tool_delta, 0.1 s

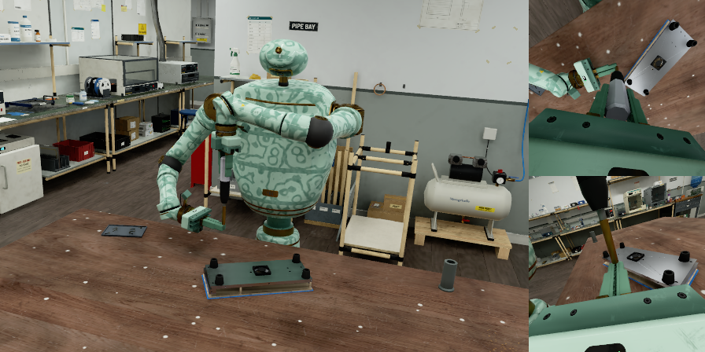R -110 629 1487, 89 8 -45, -45 0 -89, 2. L -102 437 1483, 0 100 0, 55 0 -83, 29. Base. Camera 1515, 2 29 96, 100 -5 0

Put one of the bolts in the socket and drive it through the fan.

R502500500500501500498 L500500502500500500490 B500500500
